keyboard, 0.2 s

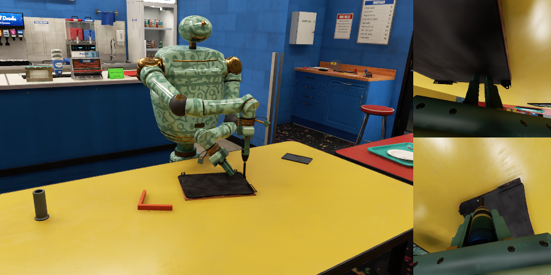R 192 506 1428, 2 100 0, 3 0 -100, 36. L 138 630 1464, 64 73 -21, 31 0 95, 12. Base. Camera 661, 1 30 95, 100 -3 0

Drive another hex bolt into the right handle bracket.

R> a1 f2 x36
